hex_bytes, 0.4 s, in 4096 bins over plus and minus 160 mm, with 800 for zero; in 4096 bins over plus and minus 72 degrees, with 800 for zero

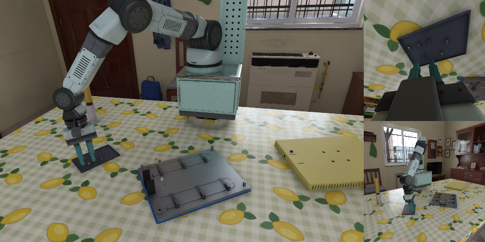R -347 489 671, 9 99 -13, 84 0 54, 26. Camera 1282, -2 46 89, 100 4 0

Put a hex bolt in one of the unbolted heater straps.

8048118387FB8007DDDAA
